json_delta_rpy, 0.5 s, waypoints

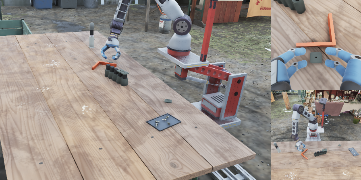R 751 -170 794, 36 41 -84, 75 -66 0, 47, tips 18 -32 131, 18 31 130, -18 32 130, -18 -32 130. Base. Camera 1541 1689 1544, -43 -79 -44, -89 45 7

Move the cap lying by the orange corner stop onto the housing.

{"arm": {"position": {"x": 9.5, "y": 11.4, "z": -24.1}, "rotation": {"roll": -0.1, "pitch": 0.1, "yaw": 0.0}, "thumb": {"thumb_x": 0.0, "thumb_y": 0.4, "thumb_z": -0.3}, "index": {"index_x": 0.0, "index_y": -0.4, "index_z": -0.1}, "middle": {"middle_x": 0.0, "middle_y": 0.1, "middle_z": -0.1}, "ring": {"ring_x": 0.0, "ring_y": -0.1, "ring_z": -0.1}}, "base": {"forward": 0.0, "left": -0.2, "turn_left": 0.0}}
